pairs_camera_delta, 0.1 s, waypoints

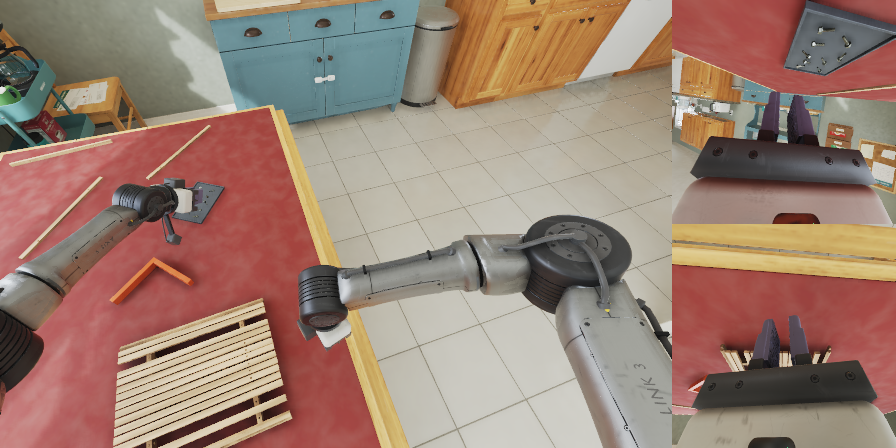R -19 210 581, 1 58 81, 54 68 -49, 16. L -382 -77 781, 18 -19 97, -97 -19 14, 14. Base. Head 0 54. Camera 682, 0 -59 -81

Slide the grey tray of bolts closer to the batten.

R: position x=+0 y=+0 z=+0 rotation rx=+0.0 ry=-0.3 rz=-0.4 | L: position x=+0 y=+0 z=+0 rotation rx=-0.1 ry=+0.1 rz=+0.4 grip=-3 | base forward=+0 left=+0 turn_left=+0.0
